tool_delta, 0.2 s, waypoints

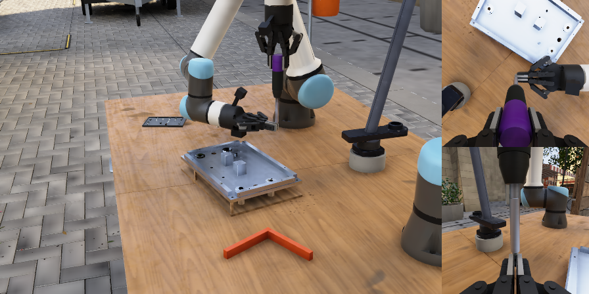R 122 519 1420, 85 6 -52, -52 0 -86, 2. L 146 326 1411, 0 100 0, -85 0 52, 31. Camera 1393, -1 38 93, 100 4 0

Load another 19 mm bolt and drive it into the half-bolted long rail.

R500500500500500500498 L500500502500500500469
